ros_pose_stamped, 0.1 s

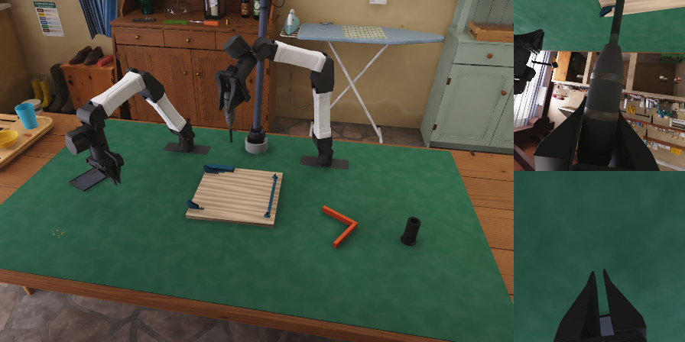R 456 -413 94, 5 8 -100, 90 -43 1, 12. L 291 -52 327, 78 -36 -50, 42 91 0, 35. Camera 1441 267 916, -80 -15 -58, -18 98 0
right_pose: {position: {x: 0.4559, y: -0.4135, z: 0.0940}, orientation: {x: -0.845, y: -0.532, z: -0.042, w: 0.019}}
right_gripper: {position: 0.0124}
left_pose: {position: {x: 0.2909, y: -0.0524, z: 0.3267}, orientation: {x: 0.188, y: 0.846, z: -0.107, w: 0.487}}
left_gripper: {position: 0.0349}

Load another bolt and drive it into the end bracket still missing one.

right_pose: {position: {x: 0.4402, y: -0.4530, z: 0.0894}, orientation: {x: -0.869, y: -0.494, z: -0.035, w: 0.014}}
left_pose: {position: {x: 0.2909, y: -0.0524, z: 0.3267}, orientation: {x: 0.190, y: 0.846, z: -0.107, w: 0.486}}
left_gripper: {position: 0.0249}
